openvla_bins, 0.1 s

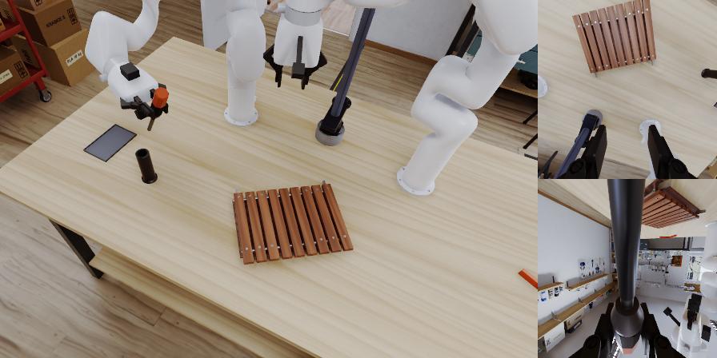R -292 -184 895, 69 65 -32, 70 -51 49, 30. L 56 -245 846, -9 62 78, -100 -8 -5, 52. Camera 887, 8 -62 -78

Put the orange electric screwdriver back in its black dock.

116 129 128 125 137 134 0 131 128 128 128 128 128 148
